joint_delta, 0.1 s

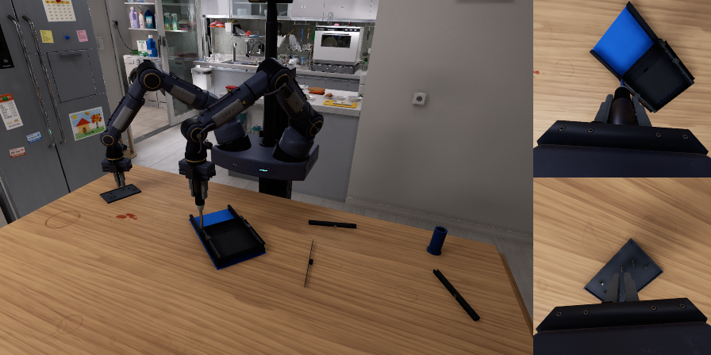R joints 24 50 -36 84 22 38 -86, 393 -544 40, 0 0 -100, -43 90 0, 8. L joints -26 58 1 71 -21 62 39, 532 -34 186, 0 -1 -100, 1 100 -1, 32. Torso joints 552. Base. Camera 1301 503 723, -83 -32 -46, -37 93 3

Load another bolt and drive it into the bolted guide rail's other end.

R500500500500500501500501 L499503498503498498502468 B500500500
